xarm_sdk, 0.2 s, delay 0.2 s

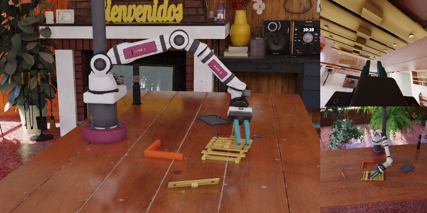R 531 -109 41, 13 -77 -62, 97 24 -9, 20. Camera 556 -1611 514, -20 95 -23, 98 20 -1
arm.set_servo_cartesian([530.6, -108.9, 40.6, -171.6, 51.0, 110.6])
arm.set_gripper_position(213)

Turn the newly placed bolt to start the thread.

arm.set_servo_cartesian([530.4, -110.3, 41.0, -174.3, 17.4, 126.6])
